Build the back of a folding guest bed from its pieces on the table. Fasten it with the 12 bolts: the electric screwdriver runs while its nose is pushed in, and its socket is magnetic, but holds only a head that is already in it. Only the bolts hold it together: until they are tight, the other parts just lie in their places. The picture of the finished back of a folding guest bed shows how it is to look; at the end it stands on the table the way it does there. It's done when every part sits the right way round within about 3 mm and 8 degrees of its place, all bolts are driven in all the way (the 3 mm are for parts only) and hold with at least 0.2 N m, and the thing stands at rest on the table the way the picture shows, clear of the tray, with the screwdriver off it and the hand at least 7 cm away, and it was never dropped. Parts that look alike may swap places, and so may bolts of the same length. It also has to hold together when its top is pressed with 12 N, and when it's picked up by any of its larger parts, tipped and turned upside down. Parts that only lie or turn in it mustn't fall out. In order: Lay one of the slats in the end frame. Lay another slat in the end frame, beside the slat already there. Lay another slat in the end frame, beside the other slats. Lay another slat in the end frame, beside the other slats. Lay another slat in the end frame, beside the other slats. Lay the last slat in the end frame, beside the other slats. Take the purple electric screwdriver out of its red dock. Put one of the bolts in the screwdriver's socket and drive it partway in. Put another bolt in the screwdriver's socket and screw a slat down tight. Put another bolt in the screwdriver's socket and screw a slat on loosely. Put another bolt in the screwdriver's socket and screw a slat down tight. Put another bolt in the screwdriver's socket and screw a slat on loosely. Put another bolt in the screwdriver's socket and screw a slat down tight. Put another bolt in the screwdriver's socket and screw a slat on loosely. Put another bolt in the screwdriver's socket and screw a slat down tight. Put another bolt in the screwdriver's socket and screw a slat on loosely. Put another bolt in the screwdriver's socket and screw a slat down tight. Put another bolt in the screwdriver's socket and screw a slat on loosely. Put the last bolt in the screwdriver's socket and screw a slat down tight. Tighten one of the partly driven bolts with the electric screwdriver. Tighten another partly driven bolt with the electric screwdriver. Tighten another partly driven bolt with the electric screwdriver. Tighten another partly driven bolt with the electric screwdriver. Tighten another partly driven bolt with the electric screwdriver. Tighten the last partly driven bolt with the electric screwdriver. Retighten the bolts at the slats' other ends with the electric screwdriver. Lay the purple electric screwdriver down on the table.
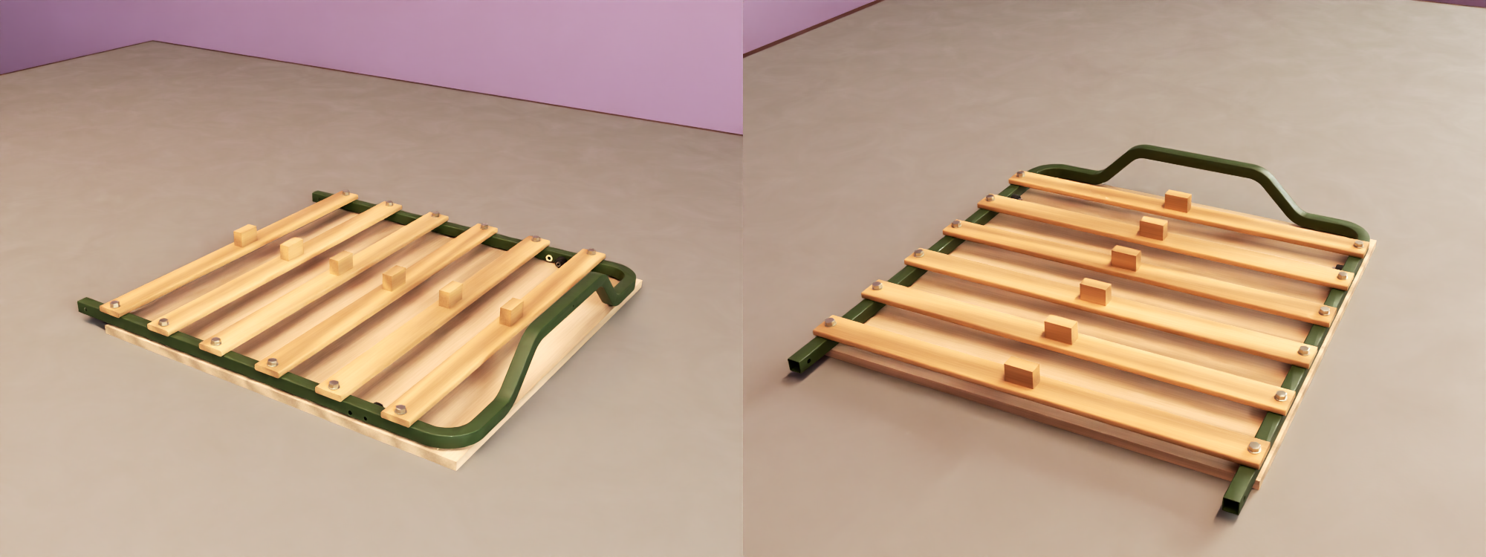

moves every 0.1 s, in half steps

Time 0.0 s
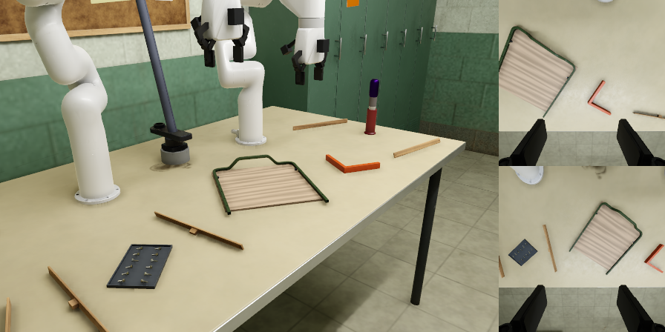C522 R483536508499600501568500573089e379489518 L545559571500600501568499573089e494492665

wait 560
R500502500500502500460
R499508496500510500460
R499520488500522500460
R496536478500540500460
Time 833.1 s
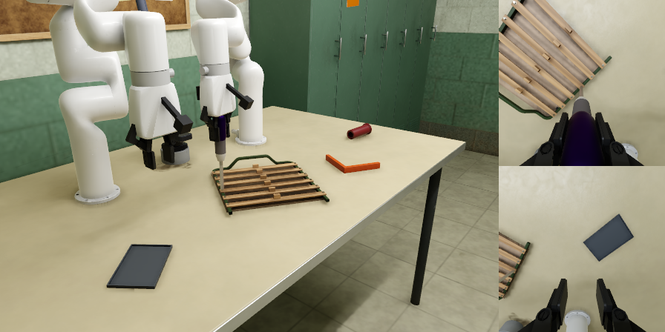C522 R450578456501600500432500426040e383489534 L478583516503600496446498416036e473496621

hold
hold
hold
hold
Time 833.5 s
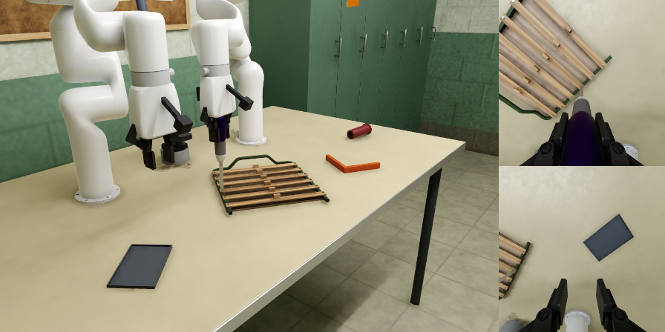C522 R450578456501600500432500426040e383489534 L477584516503600496446498416036e473496621

hold
hold
L499494498
L499492498
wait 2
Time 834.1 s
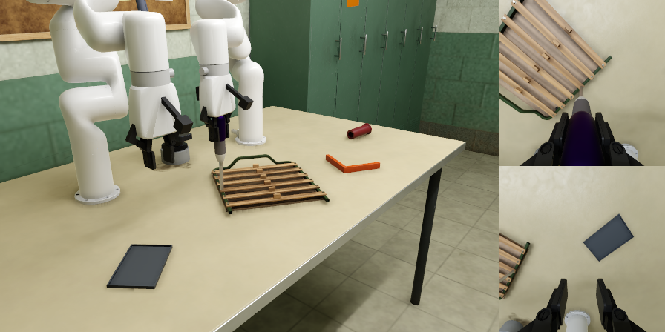C522 R450578456501600500432500426040e383489534 L477584516503600496446498416036e473496621

hold
L502500499
L502510499
L500512497
L500510500
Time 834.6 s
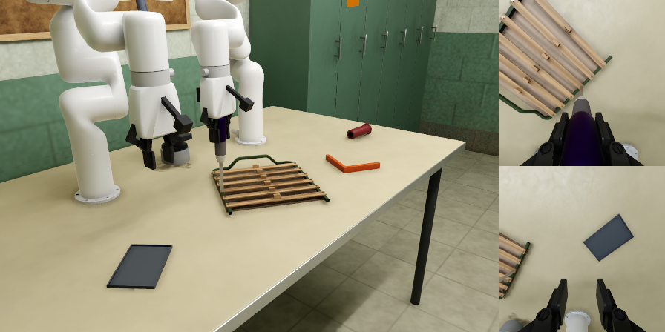C522 R450578456501600500432500426040e383489534 L478584515503600497446499416036e472497620

L498510501
L498510501
hold
L498510501
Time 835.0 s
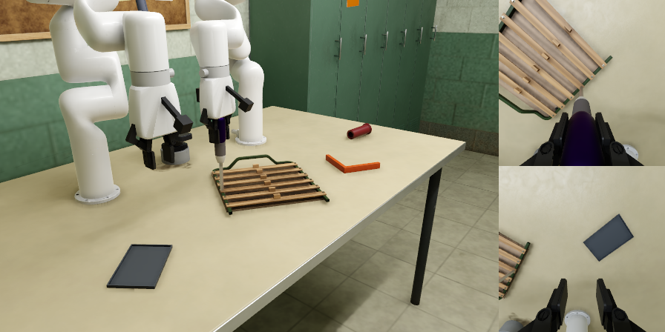C522 R450578456501600500432500426040e383489534 L477585515503600497446499416036e472497620

L498506501
L498498501
L498500501
L500514503
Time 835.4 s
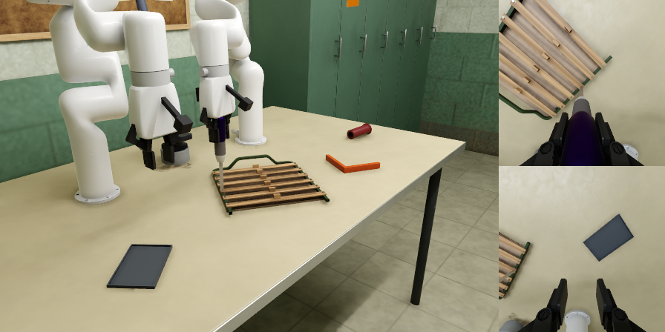C522 R450578456501600500432500426040e383489534 L477584516503600496446499416036e472496621

L498516501
hold
L498510501
hold
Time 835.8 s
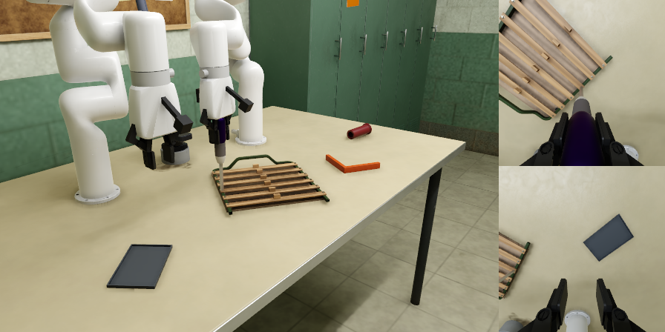C522 R450578456501600500432500426040e383489534 L477585515503600497446499416036e472497620

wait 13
L500508503
L499504506496500498500
L499500511493500498500
L496498521485500497500
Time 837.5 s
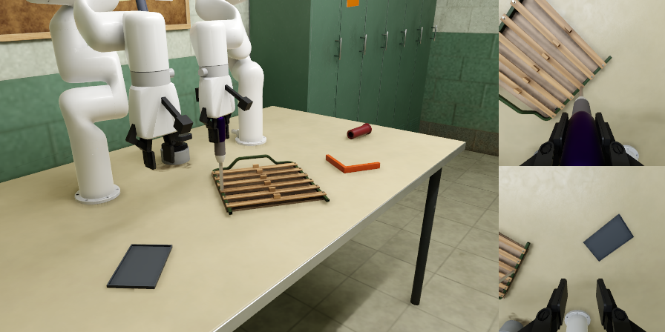C522 R450578456501600500432500426040e383489534 L477584516504600494446497416036e474495623

L495498532478500494500e546470566
L487508543472500494500e521480580
L484514551469502493500
L480516556467502493500e431520604
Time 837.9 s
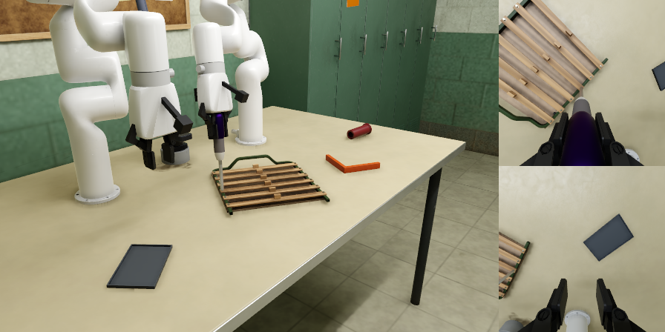C522 R450578456501600500432500426040e383489534 L476585524509596473445483418036e476492639

L479518554467500493500e411542604
L486516547471500492500e395566597
L491508535481500495500e399580578
L493500523489500496500e414580559
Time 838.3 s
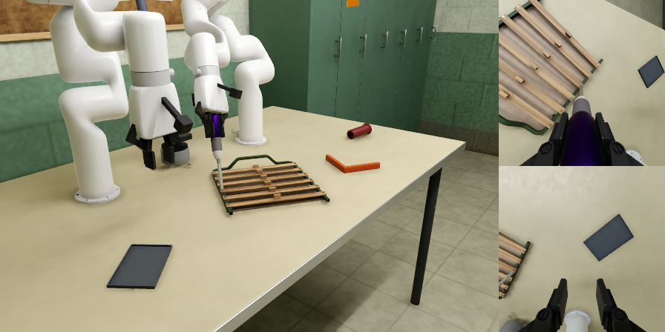C522 R450578456501600500432500426040e383489534 L473588533513588454444469424036e456504660

L493492518e436570545
L493488513496500498500e457556533
L492488509e472542522
L492492506e481530515
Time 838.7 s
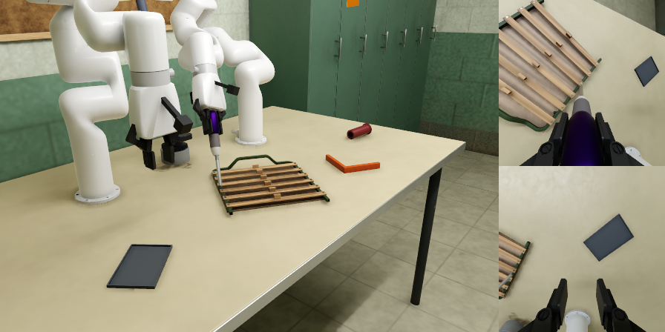C522 R450578456501600500432500426040e383489534 L471586537514586451443466425036e446516668

hold
hold
L500498500
hold
hold
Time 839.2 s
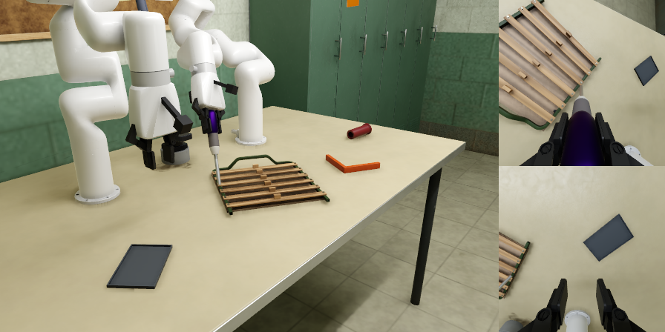C522 R450578456501600500432500426040e383489534 L470586537514586451443466425036e445518668

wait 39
L500494500501500502500
L503484500504500502500
L504466495510500503500
L504444489519500505500
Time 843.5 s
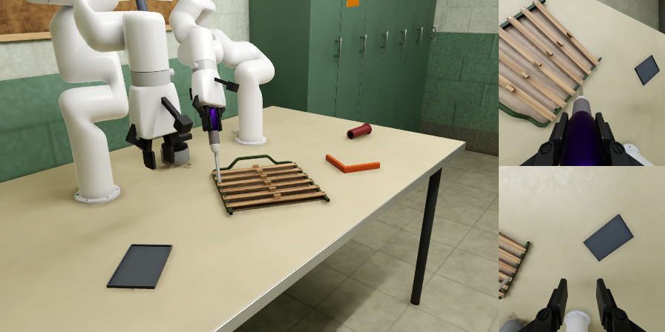C522 R450578456501600500432500426040e383489534 L471583537513588454444468424036e445517667

L507434479529500508500
L511440471539500511500
L513470467543500513500
L513504467540500512500
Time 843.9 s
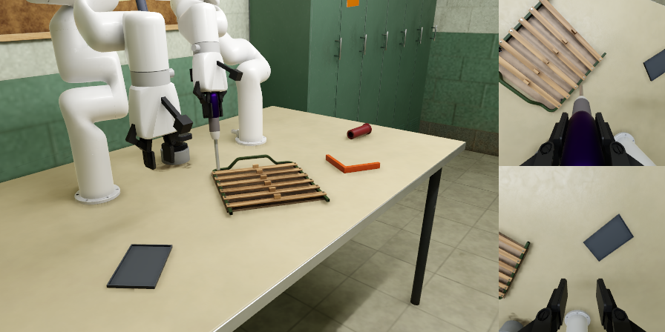C522 R450578456501600500432500426040e383489534 L473572532507597478445485418036e449507649

L509528475533500510500
L504530482521500507500
L501522492511500504500
L499510498504500502500
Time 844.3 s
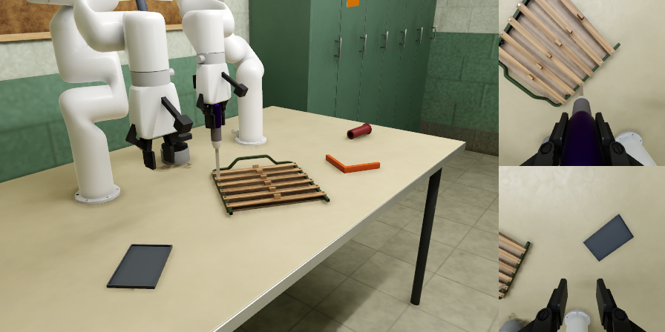C522 R450578456501600500432500426040e383489534 L474578528502600496446498416036e455503634

hold
hold
hold
hold
L500498500e517488499
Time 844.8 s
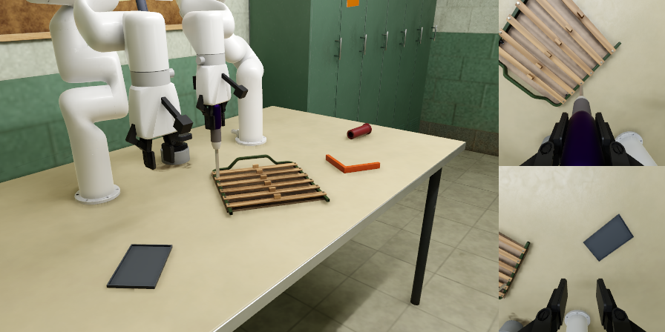C522 R450578456501600500432500426040e383489534 L474579528502600496446498416036e455503634

Le548468500
Le574456498
L500498500e586456497
Le608452495
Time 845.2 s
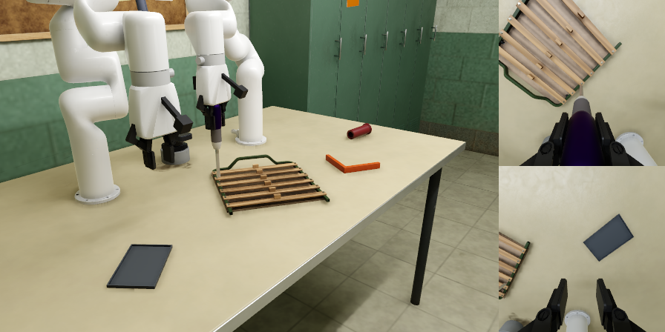C522 R450578456501600500432500426040e383489534 L473579528502600496445498416036e466496634

Le604464490
L491500502501502502500e569480492
hold
hold
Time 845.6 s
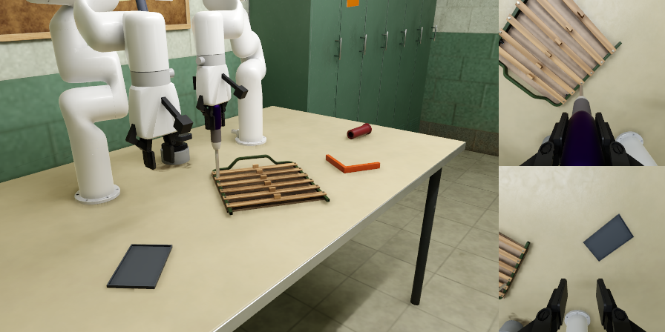C522 R450578456501600500432500426040e383489534 L474579528502600496446498416036e481491633

hold
hold
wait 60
L500500500
L502504499
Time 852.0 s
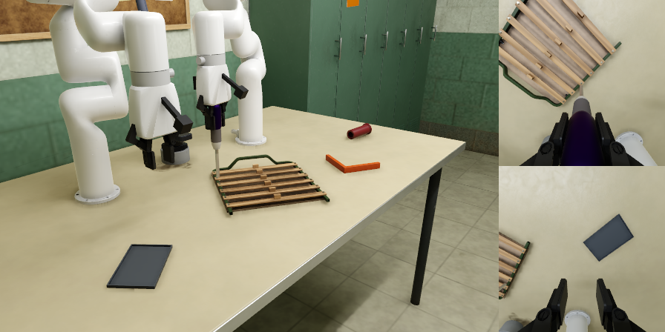C522 R450578456501600500432500426040e383489534 L474579528502600496446498416036e481491633

L503510498
L505516494
L504518495
L503514498
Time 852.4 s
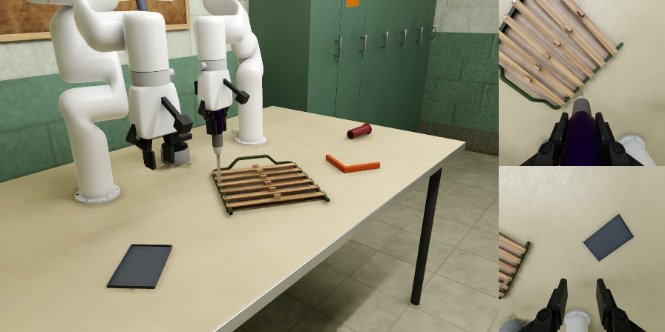C522 R450578456501600500432500426040e383489534 L475582527502600497446498416036e481491631

L502510499
L502506499
hold
L500504500
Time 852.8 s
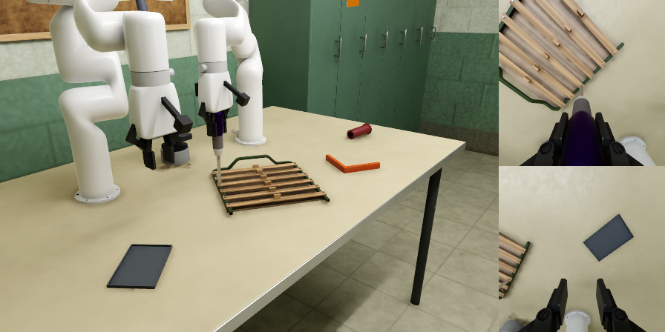C522 R450578456501600500432500426040e383489534 L475583527502600496446498416036e481491630

hold
hold
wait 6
L498500501
L497498502
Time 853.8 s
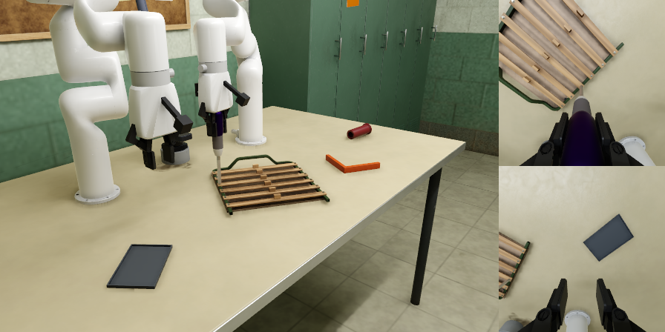C522 R450578456501600500432500426040e383489534 L475583527502600496446498416036e481491630

hold
hold
hold
L502500499
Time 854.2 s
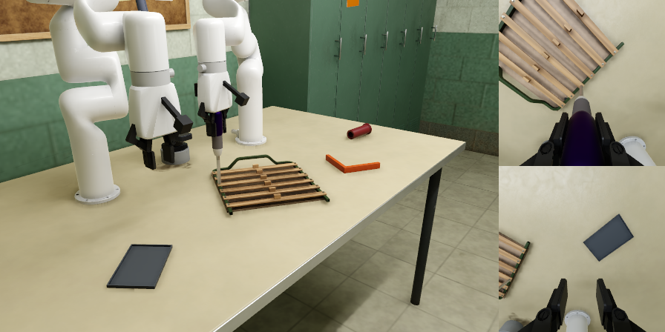C522 R450578456501600500432500426040e383489534 L475583527502600496446498416036e481491631

L502508499
L502516499
L500516500
L500512500
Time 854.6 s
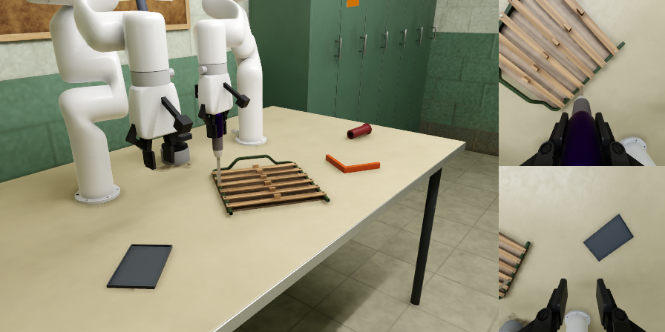C522 R450578456501600500432500426040e383489534 L475584527502600497446498416036e480492630

hold
L503510500
hold
L500508500
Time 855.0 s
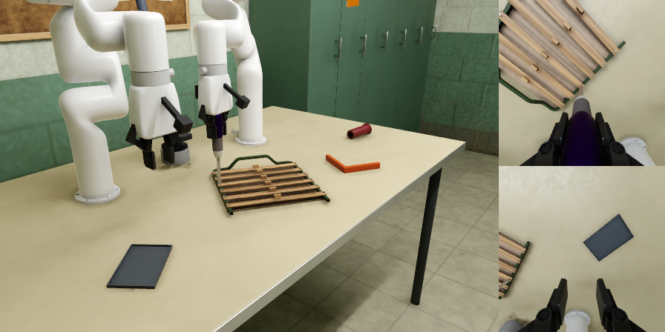C522 R450578456501600500432500426040e383489534 L475585527502600497446498416036e480492630

L500502500
L500496500
L502504499
L502516499
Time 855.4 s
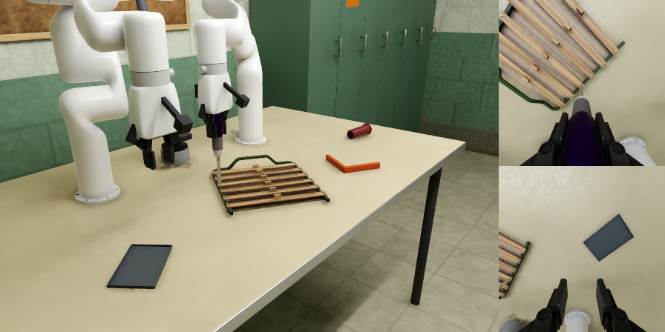C522 R450578456501600500432500426040e383489534 L475585527502600497446498416036e480492630

hold
L500510500
hold
hold
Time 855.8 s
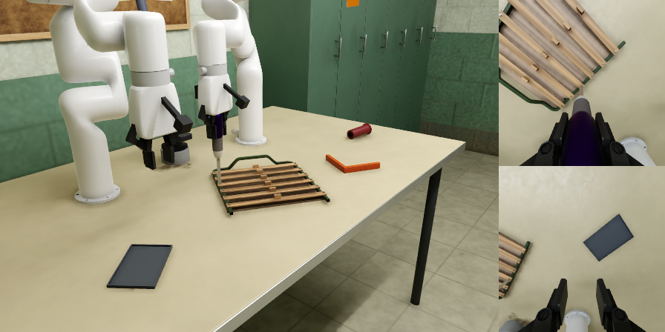C522 R450578456501600500432500426040e383489534 L475585526502600497446499416036e480492629

hold
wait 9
L500508500
L500504500
L502502496503500500500
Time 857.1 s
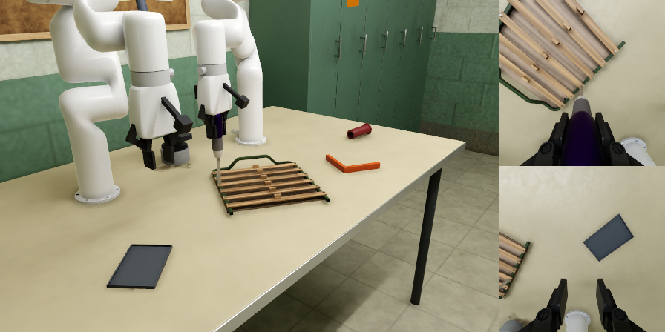C522 R450578456501600500432500426040e383489534 L475585526502600497446499416036e480492629

L505498486507500502500
L508500474515500503500
L509502460524500504500
L511506449532500505500
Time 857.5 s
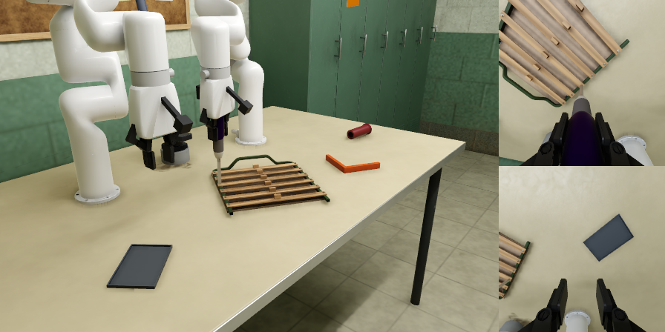C522 R450578456501600500432500426040e383489534 L476584522499599510446508416036e472498619

L515510441537500509500
L514514443536500510500
L513514452530500510500
L509508465522500506500
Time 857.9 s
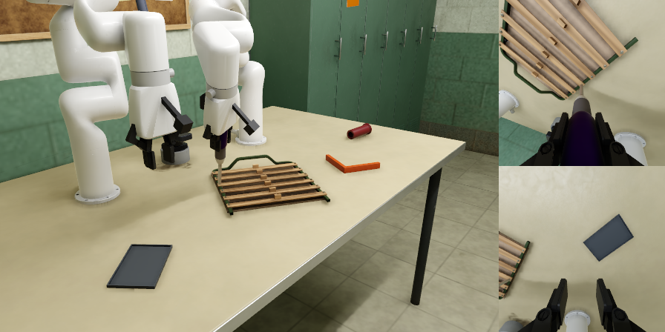C522 R450578456501600499432500426040e383489534 L478587510492592538445528422036e472516591

L506500478512500503500
L501490489506500501500
L498484494
L495484496
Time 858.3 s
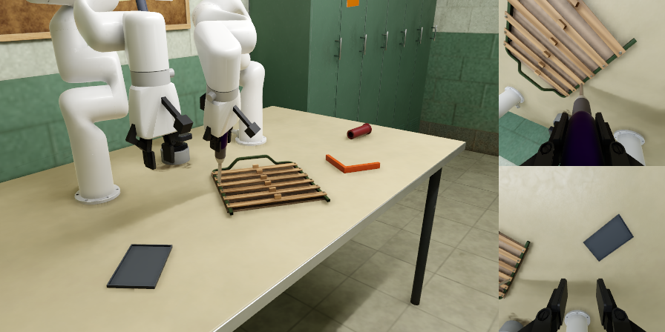C522 R450578456501600500432500426040e383489534 L479585507491590542445530423036e476522584

L494488499501500502500
hold
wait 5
L500496500
hold
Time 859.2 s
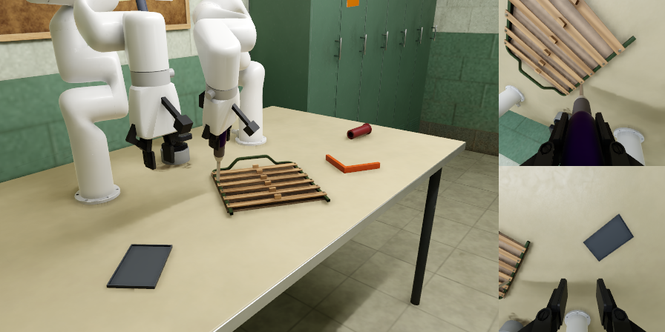C522 R450578456501600500432500426040e383489534 L478585508491590542444530423036e476522584

hold
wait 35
L498496501
L498492507497500500500
L495486519492500496500
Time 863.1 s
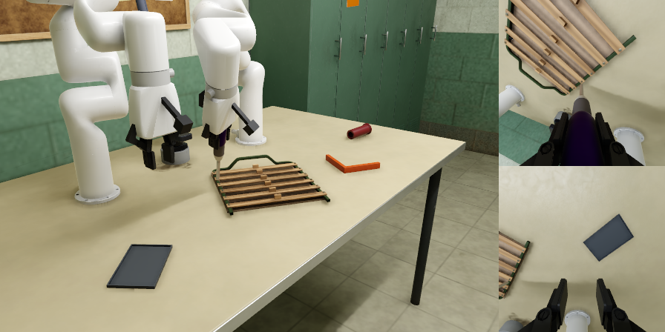C522 R450578456501600500432500426040e383489534 L478584508490590542444530423036e476521585

L491478537484500495500
L488476560474500492500
L485478582464500490500e486386665
L481486590461500489500
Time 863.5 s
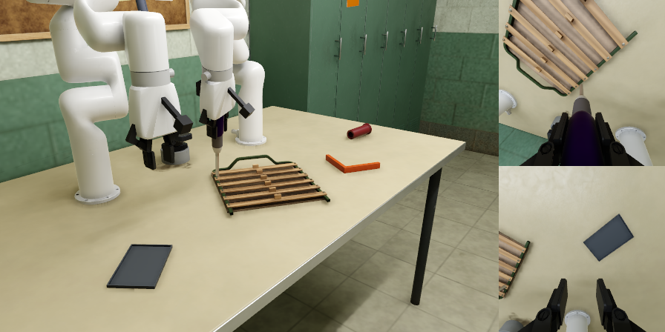C522 R450578456501600500432500426040e383489534 L475580520495597525446518418036e470503608

L483492576471502492500
L493494559479500493500
L489496551484500495500
L489502541486500495500
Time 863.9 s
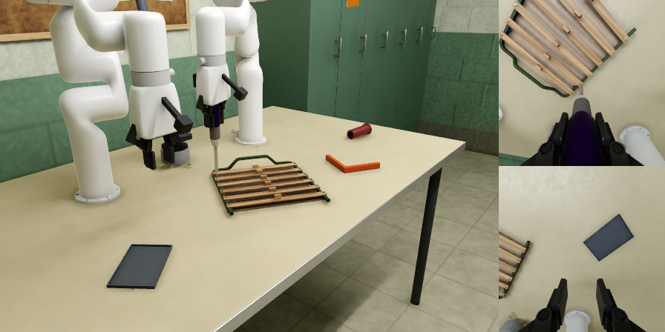C522 R450578456501600500432500426040e383489534 L473578532499600507446505416036e498489630

L489500534488500497500
L486492524489502499500
L501492507494500499500
hold
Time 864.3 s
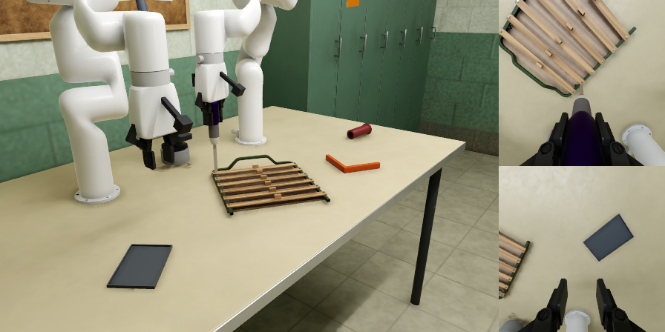C522 R450578456501600500432500426040e383489534 L472579538501600499446499416036e516491632

hold
hold
hold
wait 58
L502504499
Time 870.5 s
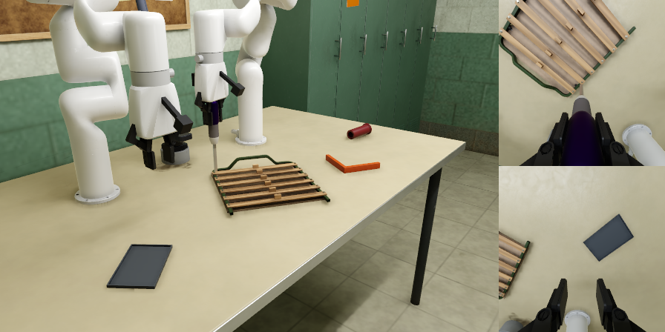C522 R450578456501600500432500426040e383489534 L471578538501600499446499416036e515491632

L500510497
L502516496
L501518494
L502516496
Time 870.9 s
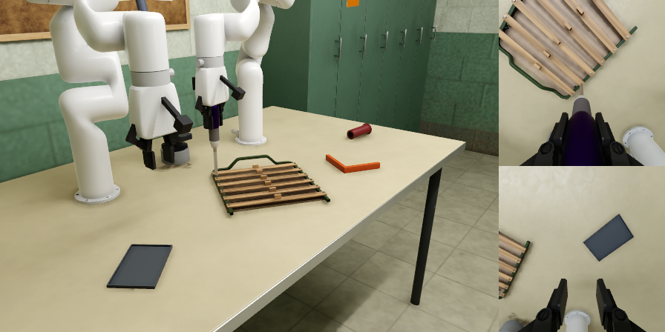C522 R450578456501600500432500426040e383489534 L472582537501600499446500416036e513490631

L500512497
L502506496
L500504500
hold
